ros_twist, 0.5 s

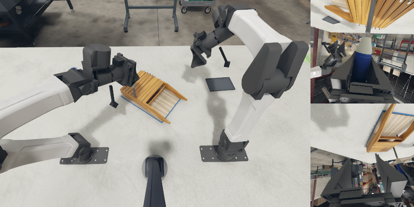R 448 -198 937, 20 62 -76, -96 29 -1, 70. L 332 82 957, 70 -58 -41, 64 77 0, 37. Camera -90 -1 1392, 55 -1 -84, -2 -100 0

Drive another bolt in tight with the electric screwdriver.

right_twist: {linear: {x: 0.000, y: 0.000, z: 0.000}, angular: {x: 0.00, y: 0.00, z: 0.00}}
right_gripper: {position: 0.070}
left_twist: {linear: {x: 0.000, y: 0.000, z: 0.000}, angular: {x: 0.00, y: 0.00, z: 0.00}}
left_gripper: {position: 0.026}
